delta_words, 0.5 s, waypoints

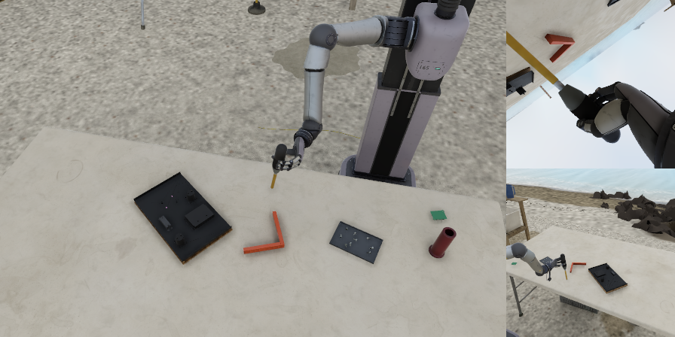R 66 953 853, -93 -4 -37, 37 5 -93, 24, tips 10 20 104, 20 56 105, 3 57 105, -11 59 102. Base. Camera 1125, -1 76 65, 100 1 0

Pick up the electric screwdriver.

R left 3 down 11 near 2 tipaway 1 tipright 1 close 15t503535485i498480492m501489496r500493499 B500500500
